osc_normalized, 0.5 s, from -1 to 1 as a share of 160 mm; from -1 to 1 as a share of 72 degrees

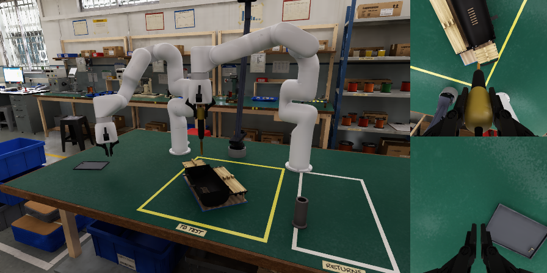R 362 -577 77, 14 15 -98, 69 -72 -1, 7. L 276 -96 291, 1 0 -100, 34 -94 0, 34. Camera 1280 342 530, -88 -37 -30, -38 92 -2

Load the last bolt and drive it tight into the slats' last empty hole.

[0.097, -0.592, -0.039, -0.140, 0.243, -0.334, 0.80, 0.000, 0.001, 0.000, 0.000, 0.000, 0.000, 1.00]
